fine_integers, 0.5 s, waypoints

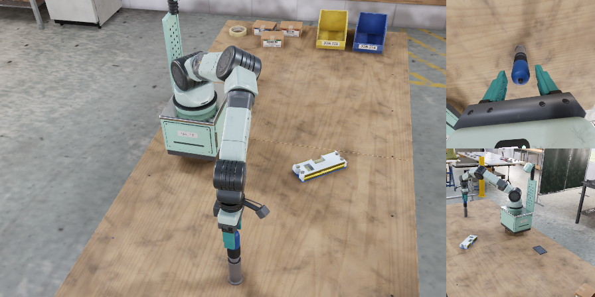R 283 -562 208, -1 -1 -100, 0 -100 1, 60. Camera 523 -1309 1183, -24 72 -65, 96 27 -5
28342,-56160,20770,31332,25,-85,5971

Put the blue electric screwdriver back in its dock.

28352,-56247,24909,31340,39,-68,5971
